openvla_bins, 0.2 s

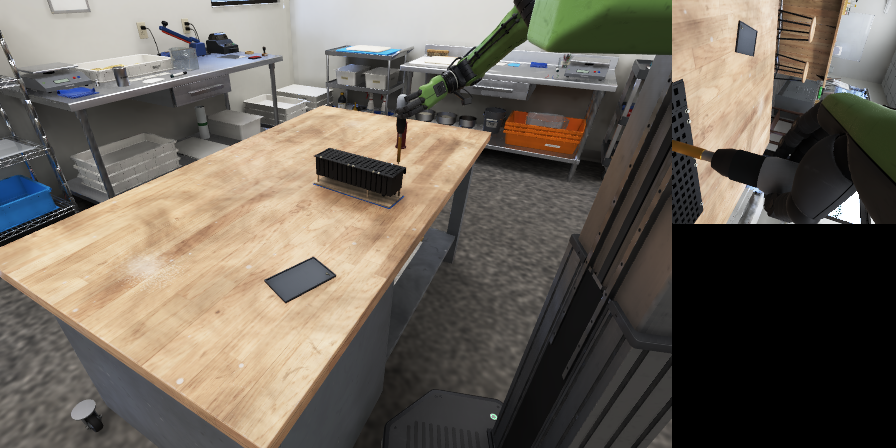R 201 -342 1127, -80 21 57, -41 50 -76, 28, tips 14 27 124, 23 70 125, 6 68 125, -10 43 56. Base. Camera 606, 0 -84 -54

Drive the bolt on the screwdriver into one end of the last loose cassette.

128 128 128 128 128 128 33 128 128 128 128 128 128 128 128 128 128 128 128 128 128 128
